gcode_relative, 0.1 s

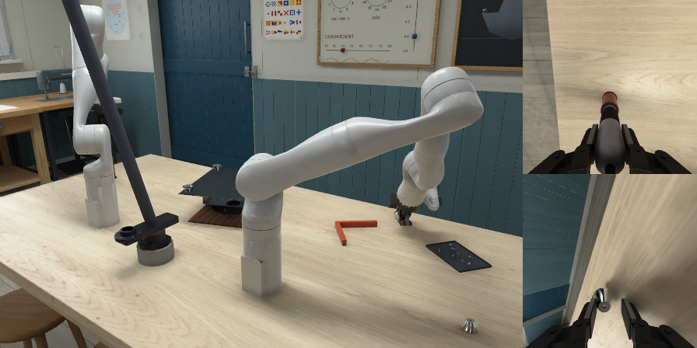R 601 -473 35, 61 35 -71, -61 -36 -71, 36. L 351 725 185, 0 0 -100, 0 -100 0, 31. Camera -679 -907 599, 75 58 -31, 61 -79 -2

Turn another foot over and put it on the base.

T1 G91 G1 X-1.7 Y-1.0 Z0.7 A0.0 B0.0 C0.0 S22.3
T2 G91 G1 X0.0 Y0.0 Z0.0 A0.0 B0.0 C0.0 S21.3
